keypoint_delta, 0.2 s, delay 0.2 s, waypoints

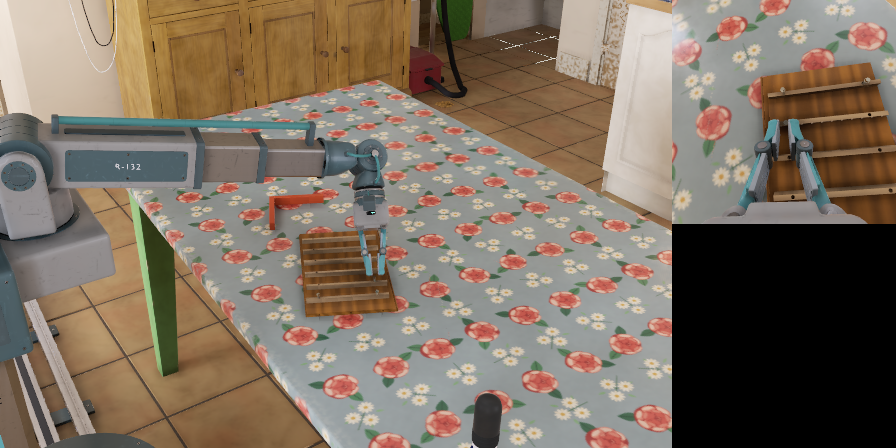R 63 875 1345, 5 79 -61, -100 6 -2, 11. Base. Camera 914, -1 50 87, 100 2 0

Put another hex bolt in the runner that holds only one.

R478461549483516516484507511 B500499500
